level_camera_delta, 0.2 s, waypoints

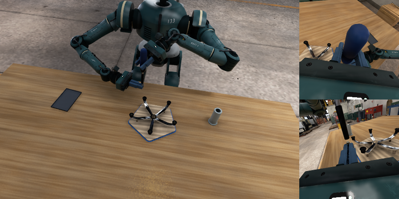R -1 710 760, 93 1 -37, -37 0 -93, 3. L -8 561 747, -71 47 -53, -60 0 80, 31. Base. Camera 808, 5 73 68, 100 -6 0

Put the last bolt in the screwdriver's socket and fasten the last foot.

R497494501500500499497 L500499500500500500469 B500500500
